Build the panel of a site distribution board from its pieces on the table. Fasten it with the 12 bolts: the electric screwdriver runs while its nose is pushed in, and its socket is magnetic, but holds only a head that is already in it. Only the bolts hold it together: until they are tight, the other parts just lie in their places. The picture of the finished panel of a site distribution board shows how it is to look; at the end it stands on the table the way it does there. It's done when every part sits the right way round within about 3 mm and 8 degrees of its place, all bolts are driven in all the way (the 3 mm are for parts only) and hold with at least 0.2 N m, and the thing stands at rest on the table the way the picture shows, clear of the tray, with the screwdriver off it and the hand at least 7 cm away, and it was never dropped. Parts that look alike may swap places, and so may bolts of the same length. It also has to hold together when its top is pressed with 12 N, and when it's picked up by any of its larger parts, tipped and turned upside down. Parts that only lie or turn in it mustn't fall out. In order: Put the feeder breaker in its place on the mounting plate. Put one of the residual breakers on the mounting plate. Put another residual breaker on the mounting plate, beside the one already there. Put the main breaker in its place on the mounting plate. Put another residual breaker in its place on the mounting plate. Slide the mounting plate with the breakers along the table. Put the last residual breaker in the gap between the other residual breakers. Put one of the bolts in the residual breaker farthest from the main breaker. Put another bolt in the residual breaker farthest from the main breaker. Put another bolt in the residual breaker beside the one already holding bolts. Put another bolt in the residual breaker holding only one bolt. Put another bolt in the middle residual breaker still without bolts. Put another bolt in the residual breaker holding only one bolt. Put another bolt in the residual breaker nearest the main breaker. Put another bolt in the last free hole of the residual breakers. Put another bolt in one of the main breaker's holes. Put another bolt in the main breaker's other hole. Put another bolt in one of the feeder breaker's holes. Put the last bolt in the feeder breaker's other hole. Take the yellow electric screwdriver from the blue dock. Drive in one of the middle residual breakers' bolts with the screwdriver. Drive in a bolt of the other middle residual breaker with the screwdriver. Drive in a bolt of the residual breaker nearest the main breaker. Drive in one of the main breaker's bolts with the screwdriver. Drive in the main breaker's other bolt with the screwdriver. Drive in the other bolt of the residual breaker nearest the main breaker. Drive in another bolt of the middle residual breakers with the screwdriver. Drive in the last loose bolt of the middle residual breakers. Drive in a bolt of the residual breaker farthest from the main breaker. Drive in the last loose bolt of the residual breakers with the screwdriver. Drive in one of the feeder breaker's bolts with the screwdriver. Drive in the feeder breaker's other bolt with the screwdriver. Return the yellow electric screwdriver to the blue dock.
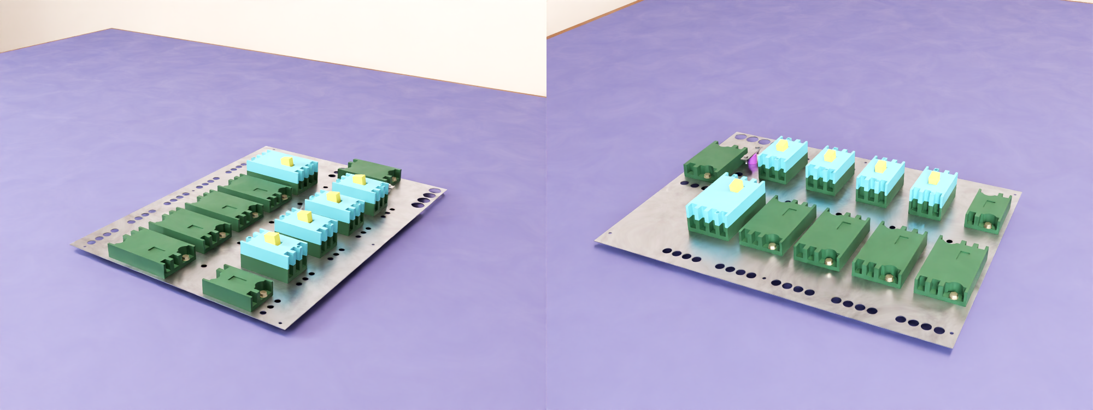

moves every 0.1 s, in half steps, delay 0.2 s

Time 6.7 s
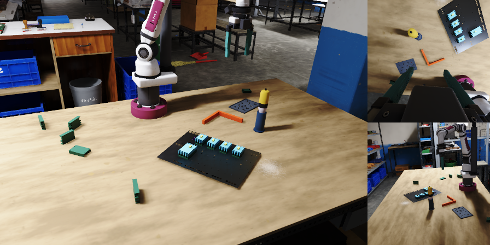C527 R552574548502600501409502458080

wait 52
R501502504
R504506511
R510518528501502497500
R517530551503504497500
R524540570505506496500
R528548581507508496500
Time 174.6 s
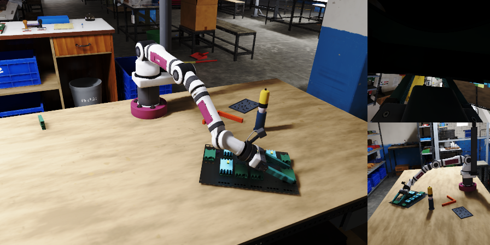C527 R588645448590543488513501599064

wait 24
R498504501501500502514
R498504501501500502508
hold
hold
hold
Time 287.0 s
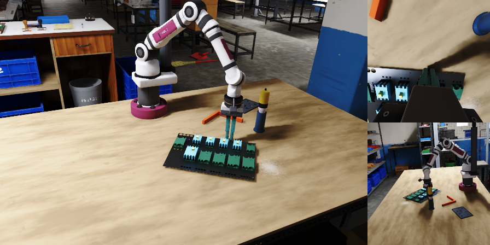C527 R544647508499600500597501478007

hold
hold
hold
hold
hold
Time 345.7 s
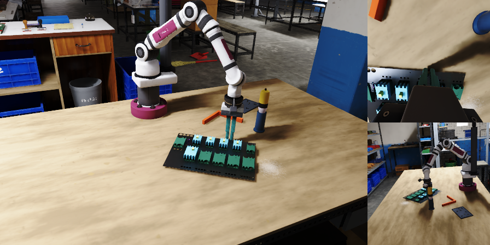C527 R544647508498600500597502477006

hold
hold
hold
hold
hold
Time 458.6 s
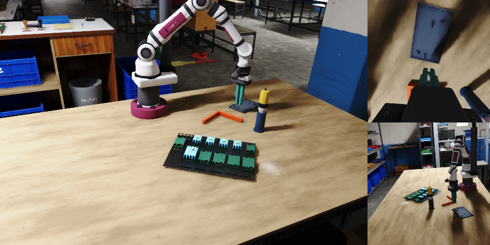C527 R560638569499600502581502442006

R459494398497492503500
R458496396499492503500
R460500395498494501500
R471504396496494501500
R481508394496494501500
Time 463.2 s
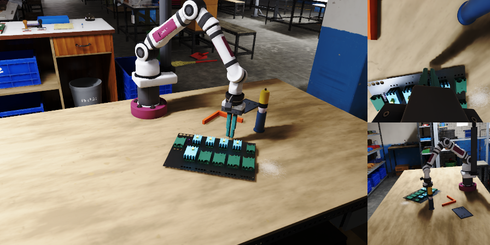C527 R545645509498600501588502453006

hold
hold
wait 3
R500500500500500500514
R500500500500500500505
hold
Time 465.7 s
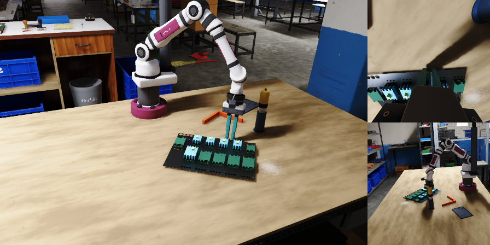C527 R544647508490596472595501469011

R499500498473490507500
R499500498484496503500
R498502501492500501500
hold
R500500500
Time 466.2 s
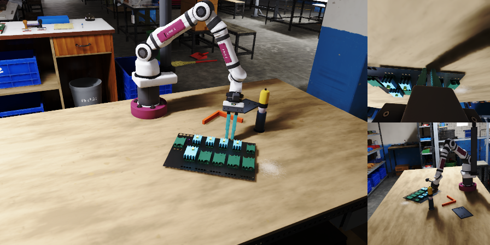C527 R544647508488587452598501478011

hold
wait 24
R500500500500500500489
hold
hold
hold
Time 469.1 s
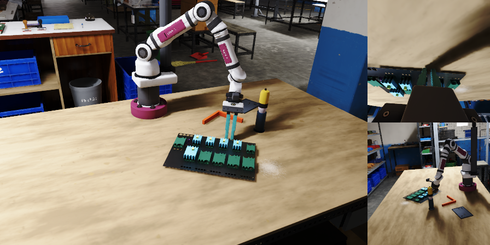C527 R544648508488587451597500478008

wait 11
R500496500
R499490498
R496476495503504497500
R494460489510508492500
R488440477518516485500
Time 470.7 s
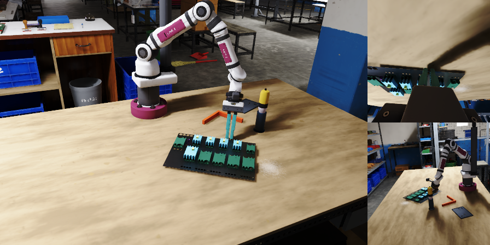C527 R544646508489587452597500477006

R482428464526526476500
R478422455533532472500
R476426449536536469500
R474440448537538466500
R471458446539540466500
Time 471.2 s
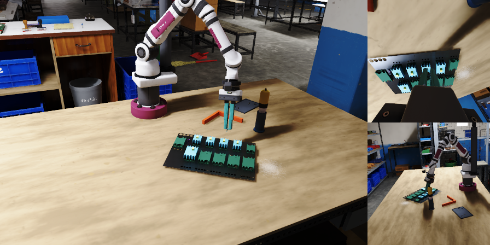C527 R540628499499597474589489456006

R471474446542540467500
R471486446542538467500
R471496446542538467500
R471504446542538467500
R469522445544536468500
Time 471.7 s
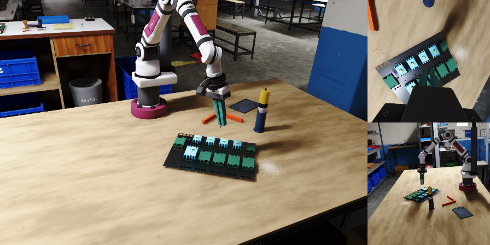C527 R532619485527596508562489422006

R469540445544534468500
R469558447542532469500
R473568452539530472500
R481566462531524479500
R487556475521516487500
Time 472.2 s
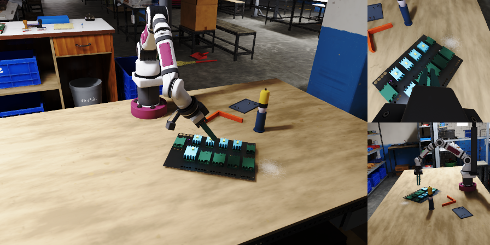C527 R524628470559575531534511407006

R494538487511508494500
R497522497504504499500
hold
hold
hold
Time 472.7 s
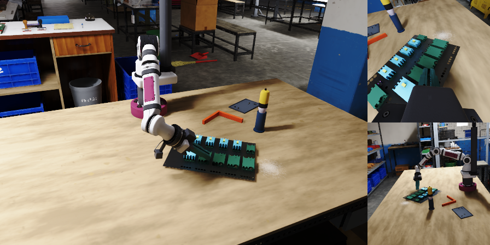C527 R522639465569564534526522406006

hold
hold
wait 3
R500502500
R500504500
R500506500
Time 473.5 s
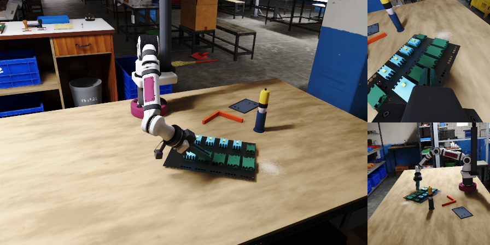C527 R522639465569564534526522406006

R500512500
R500514500
R500510500
R500508500500500500500
hold
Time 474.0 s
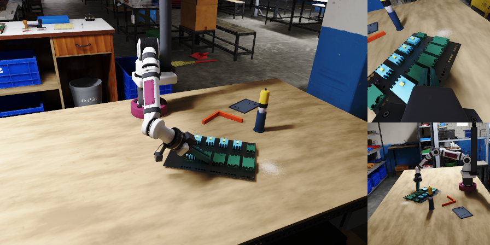C527 R522642465569564534526522406006

hold
hold
hold
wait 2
R500500500500500500514
R500500500500500500504
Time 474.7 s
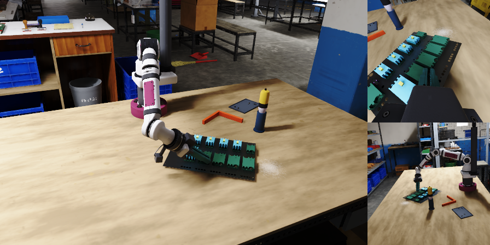C527 R522642465569564534526522406006

hold
hold
hold
hold
hold
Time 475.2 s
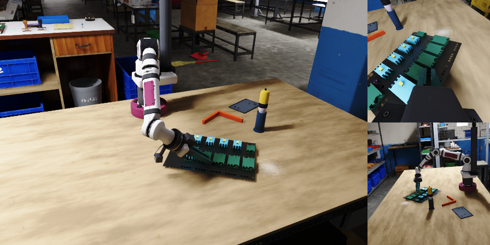C527 R522642465569564534526522406010

hold
hold
hold
hold
hold
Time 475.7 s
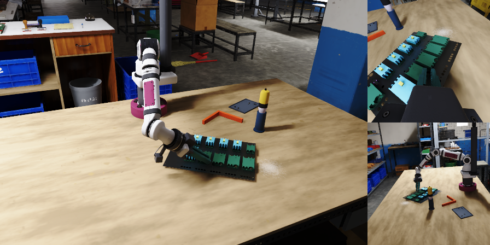C527 R522642465569564534526522406010

hold
hold
hold
hold
hold
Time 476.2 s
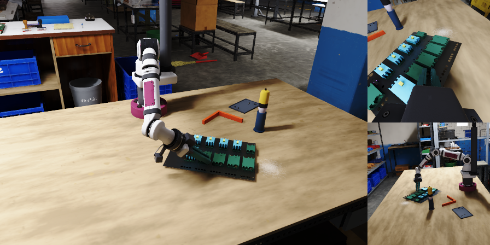C527 R522642465569564534526522406010

hold
hold
hold
hold
hold
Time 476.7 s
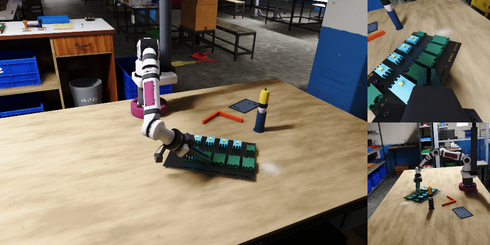C527 R522642465569564534526522406010

hold
hold
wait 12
R500498500
R500492500
R503480508501498502500
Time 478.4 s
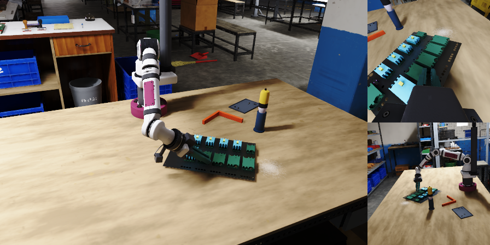C527 R522642465569564534526522406010

R508468518501496504500
R517458537500494506500
R524454557499490511500
R532454576498486513500
R538456586497484516500
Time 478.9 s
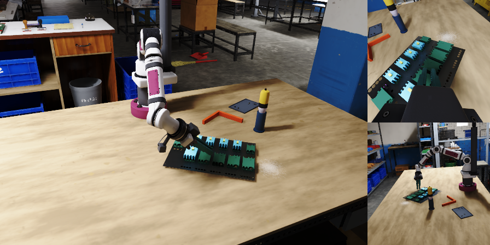C527 R525633473564568536529523407010

R541458590498484518500
R541460590498482518500
R540464592495480516500
R542468592495480516500
R540476592495478516500
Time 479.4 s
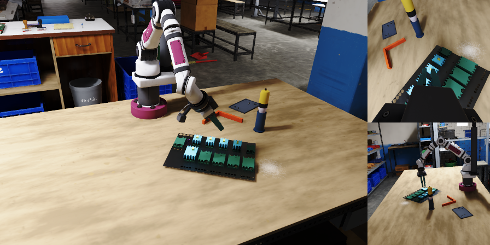C527 R536621499545579541539523411010

R540484594492478515500
R541494596492478513500
R543500597492476513500
R544502599490476514500
R544504599487478513500
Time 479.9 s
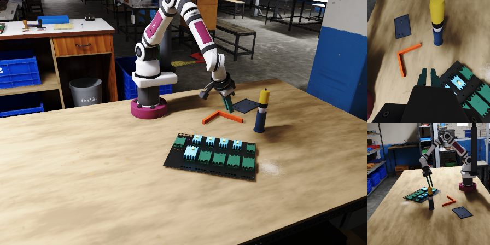C527 R546619522527587541552523418010

R543504597487478511500
R543504597487478511500
R545504597486480509500
R543506595487480506500
R542512593487480504500
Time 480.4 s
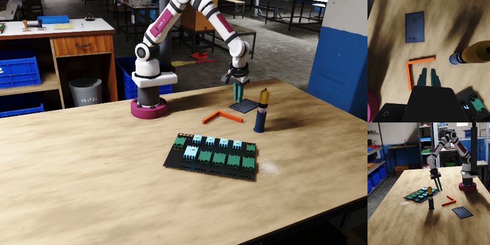C527 R558620548509594532565519426010

R542522593485482505500
R544532593484484503500
R542540592486484503500
R541542590485486501500
R542544587485488501500
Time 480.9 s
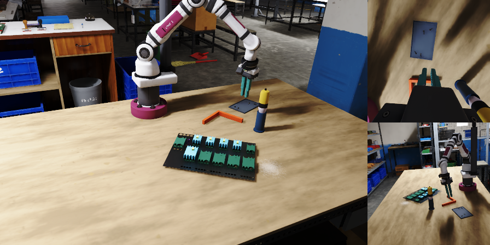C527 R570628575499599516577512437010

R541546585487488498500
R539548584487488498500
R536546574489490498500
R529544560490494497500
R520534540494496496500
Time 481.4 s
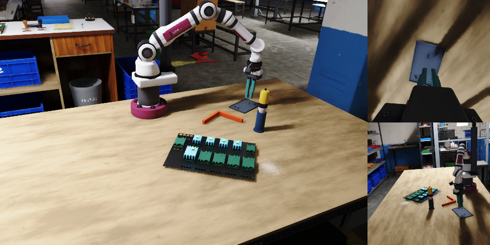C527 R579639595497600504582505444010

R511520521
R507508508499500498500
R503504501
R500502500
hold
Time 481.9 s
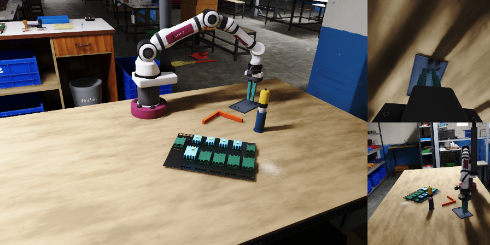C527 R582644601498600500583502445010

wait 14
R500504500
R500508500
R500514500
R500516500
R500512500
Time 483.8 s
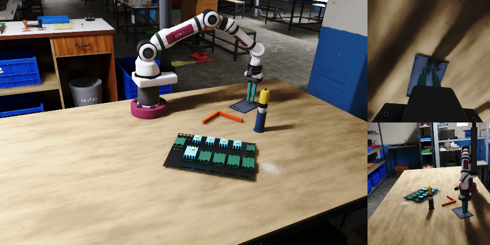C527 R582645601499600501583502445010

R498508501
hold
hold
hold
hold
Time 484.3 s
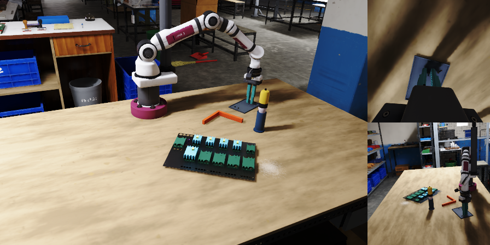C527 R581648601499600501583502445010

R500500500500500500490
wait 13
R500498500
R500494500
R495486491
R486480477500498500500
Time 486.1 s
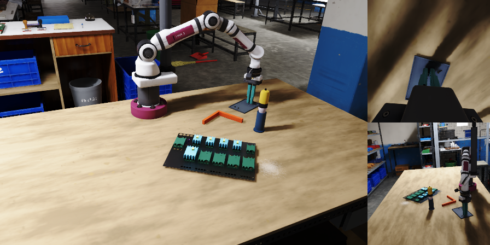C527 R581648601499600501583502445006

R473476456500496500500
R460476438501494502500
R451478424499492503500
R444480415499490503500
R441482412499490503500
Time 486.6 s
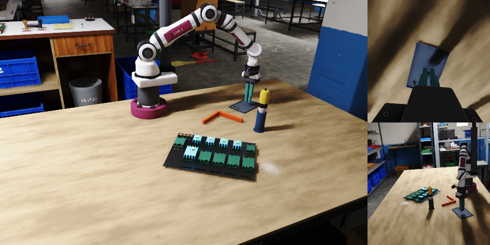C527 R575642590499600502585501448006

R441484412499490503500
R446488410496490501500
R452492407496488501500
R455494403499488503500
R457494403499488503500
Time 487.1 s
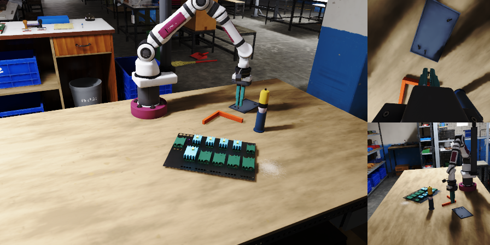C527 R560638566500600501590501456006

R457494403496486501500
R457498403496486501500
R465502402498488501500
R477504400498488501500
R485510400496488501500
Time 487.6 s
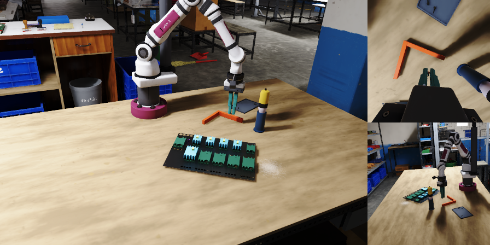C527 R548637540499600501595501467006

R491514399496488501500
R494518413498490501500
R497522434498492501500
R499520458
R499514479
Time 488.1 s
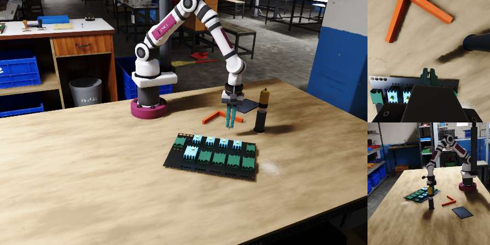C527 R545640515498600502597502477006

hold
R501502497
hold
hold
hold
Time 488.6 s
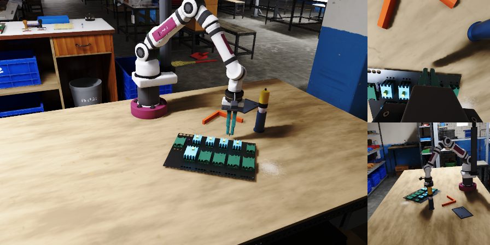C527 R545643511498600500598502478006

hold
R500500500500498500500
hold
R500500500500500500500
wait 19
R499502498
R499504496
R497506492
R498510488
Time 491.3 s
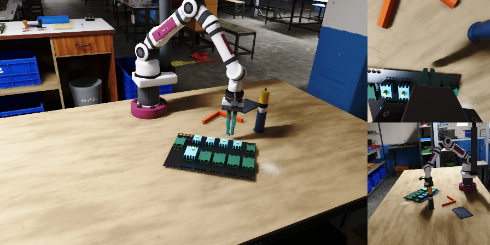C527 R545643511498600500598502479006

R497514486
R498514488
R497510492
R499506498
hold
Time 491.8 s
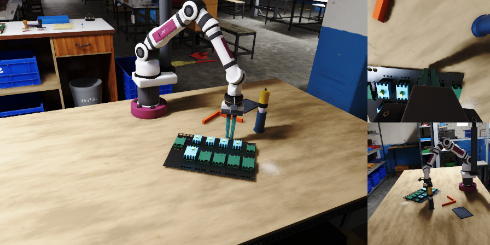C527 R544646508498600500598502479006

hold
hold
hold
hold
R500500500500502500514
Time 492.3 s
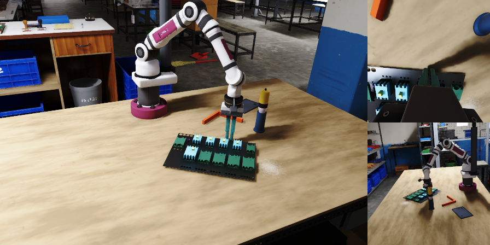C527 R544647508498600500598502479006

R500500500500502500504
R500500500500500500500
hold
hold
hold
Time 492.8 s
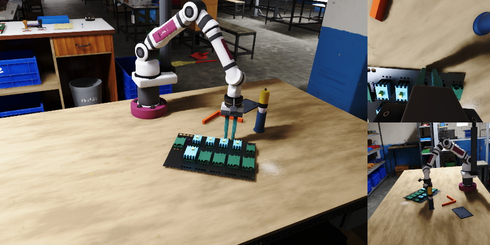C527 R544647508498600500598502478010

hold
hold
hold
hold
hold
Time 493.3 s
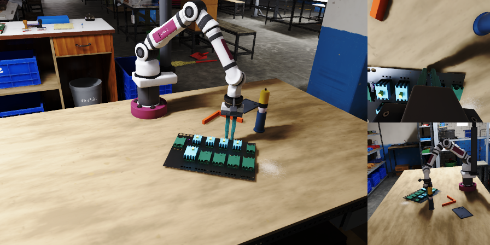C527 R544647508498600500598502478010

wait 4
R500500500496500501500
R500500500490500501500
R502500499480500505500
R503500501469498508500
R501502502461498509500
R501502502457500510500
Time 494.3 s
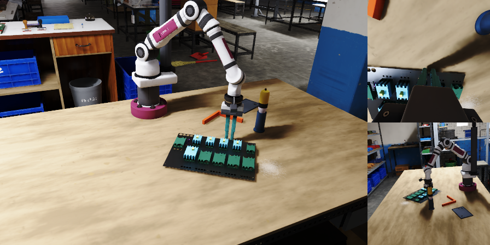C527 R544647508496599489598502478010

R500502500461500509500
R499502498464500506500
R499502498474500505500
R500500500484500503500
R500500500492500501500
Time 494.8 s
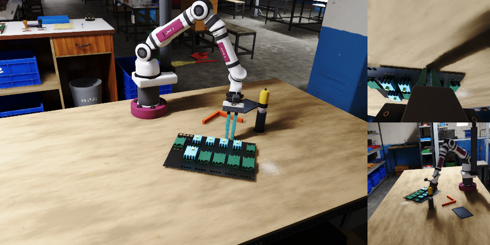C527 R544647508489589456598501478010

hold
hold
hold
hold
hold
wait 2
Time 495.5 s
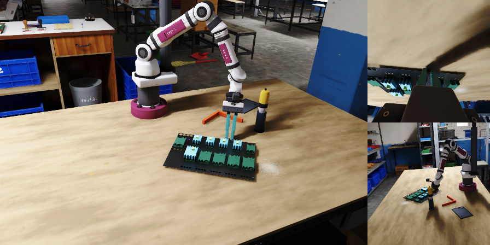C527 R544648508489587451598501478010

hold
hold
hold
hold
hold
hold
R500500500500500500490
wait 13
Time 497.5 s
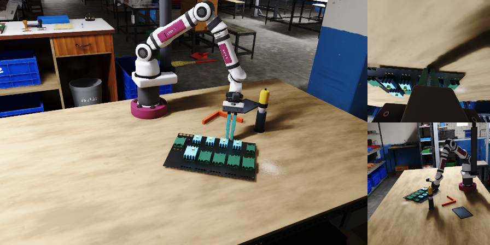C527 R544648508489587451598501478006

hold
R498496501
R498492501500502500500
R496484499499508498500
R491478499496518495500
R485478499494534487500
R480480498492546482500
R474484498489554479500
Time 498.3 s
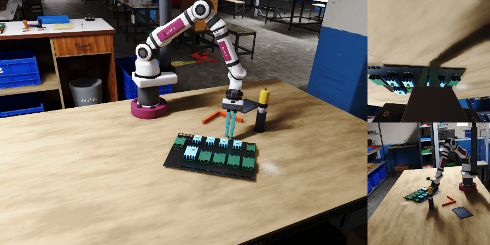C527 R543644508487586451595497469006

R472486497488560477500
R472486497486562477500
R472486499486560477500
R472488499483560476500
R472488497483560476500
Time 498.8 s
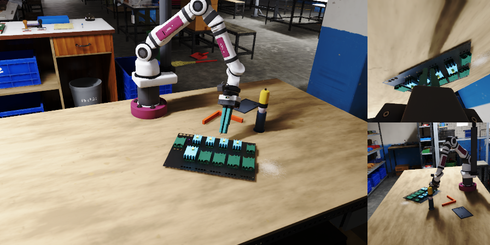C527 R536640508479585451563473427006

R472490497482560477500
R472492499482560477500
R472494499480560477500
R472494499480558477500
R472496497479558475500
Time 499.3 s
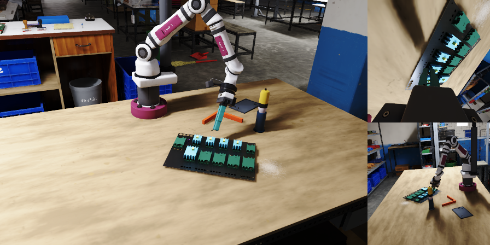C527 R530637507471582451507451413006

R472496497477558476500
R472496497475558477500
R472496497475558477500
R472496499473556477500
R472496499471556478500
